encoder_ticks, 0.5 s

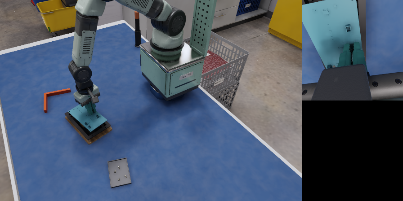R joints -10 48 -4 113 8 20 73, 428 19 837, -2 -1 -100, -96 -29 2, 7. Camera 575 795 1602, -37 -62 -69, -86 51 0
1937,2597,2005,3338,2136,2271,2881,7

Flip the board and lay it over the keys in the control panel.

1952,2619,2011,3330,2125,2254,2926,0
